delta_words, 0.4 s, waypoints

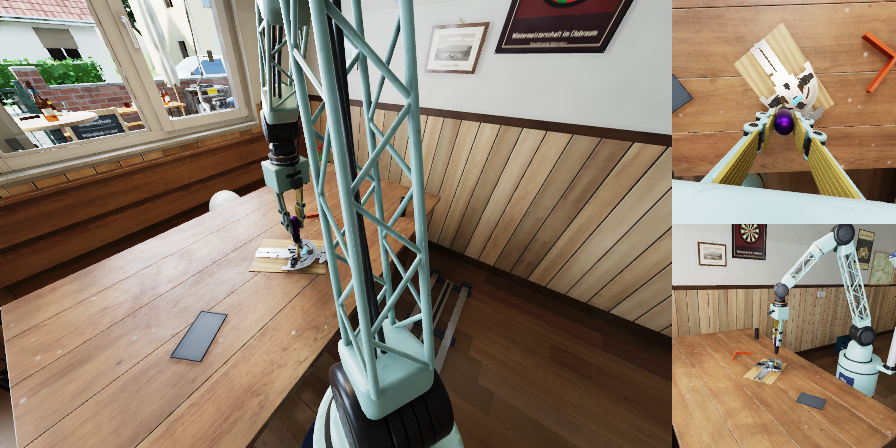R -152 488 653, 0 100 2, 74 -1 68, 34. Base. Head -56 37. Camera 1456, 0 60 80, 100 0 0

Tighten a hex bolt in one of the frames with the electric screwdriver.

R down 6 close 34
